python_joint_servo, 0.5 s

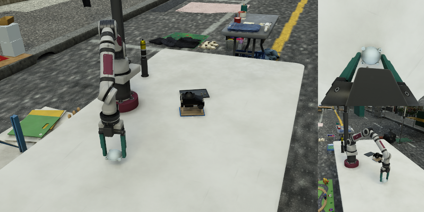R joints 62 51 79 -16 58 -1, 228 -432 815, 0 -1 -100, -97 -25 0, 63. Camera 815 -1242 1535, -39 79 -47, 91 42 -4
arm.servo_j([1.083, 0.893, 1.376, -0.277, 1.008, -0.025])
arm.gripper.move(0.063)

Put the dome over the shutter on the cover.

arm.servo_j([0.888, 0.645, 1.796, -0.224, 0.824, -0.101])
arm.gripper.move(0.053)
